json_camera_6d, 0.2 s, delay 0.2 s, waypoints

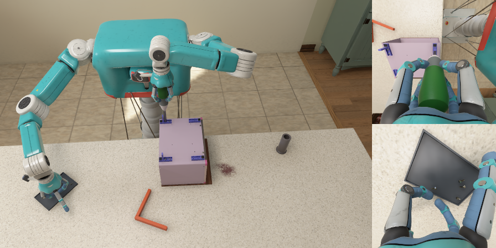R -515 279 1157, 1 65 76, 78 -48 40, 9, tips 0 -11 111, 96 0 108, 0 11 111, -95 0 110. L -87 -106 1106, 0 65 76, -74 -52 44, 28, tips 0 23 122, 21 0 123, 0 -18 122, -21 0 122. Base. Camera 1088, -1 -65 -76
{"right": {"position": [-0.515, 0.279, 1.157], "rotation": [-0.626, -0.588, 0.512, 0.780, -0.479, 0.403], "gripper": 0.009, "thumb": [0.000, -0.011, 0.111], "index": [0.096, 0.000, 0.108], "middle": [0.000, 0.011, 0.111], "ring": [-0.095, 0.000, 0.110]}, "left": {"position": [-0.087, -0.106, 1.106], "rotation": [-0.678, 0.554, -0.483, -0.735, -0.515, 0.441], "gripper": 0.028, "thumb": [0.000, 0.023, 0.122], "index": [0.021, 0.000, 0.123], "middle": [0.000, -0.018, 0.122], "ring": [-0.021, 0.000, 0.122]}, "base": [0.000, 0.000, 0.000]}

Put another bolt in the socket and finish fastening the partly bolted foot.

{"right": {"position": [-0.515, 0.280, 1.157], "rotation": [-0.626, -0.588, 0.512, 0.780, -0.480, 0.403], "gripper": 0.009, "thumb": [0.000, -0.012, 0.111], "index": [0.097, 0.000, 0.108], "middle": [0.000, 0.012, 0.111], "ring": [-0.097, 0.000, 0.108]}, "left": {"position": [-0.086, -0.101, 1.111], "rotation": [-0.678, 0.555, -0.482, -0.735, -0.516, 0.440], "gripper": 0.014, "thumb": [0.000, -0.001, 0.108], "index": [-0.019, -0.005, 0.093], "middle": [-0.001, 0.019, 0.093], "ring": [0.018, -0.004, 0.091]}, "base": [0.000, 0.000, 0.000]}
